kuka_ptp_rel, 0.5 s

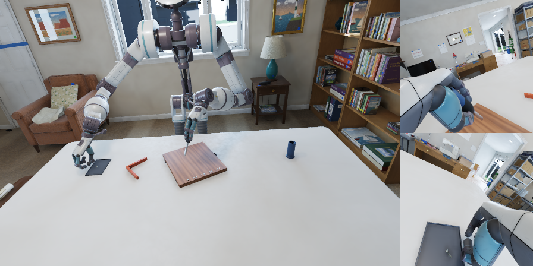R joints -3 52 -5 101 19 -48 53, 557 -556 25, 13 0 -99, 89 -43 11, 0, tips 24 45 133, 27 72 135, 9 54 92. L joints 7 26 -28 130 -2 -57 45, 539 57 179, 36 -29 -89, -92 2 -39, 22, tips 22 -36 153, 34 -79 154, 9 -78 154. Torso joints 562. Base. Camera 1546 199 760, -87 -7 -49, -4 100 -9

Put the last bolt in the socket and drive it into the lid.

R: PTP_REL {A1 -0.34, A2 -10.06, A3 3.68, A4 4.86, A5 -15.74, A6 -16.88, A7 14.04}
L: PTP_REL {A1 -0.05, A2 0.01, A3 -0.01, A4 -0.03, A5 0.00, A6 0.03, A7 0.01}
L: GRIP(6.8)
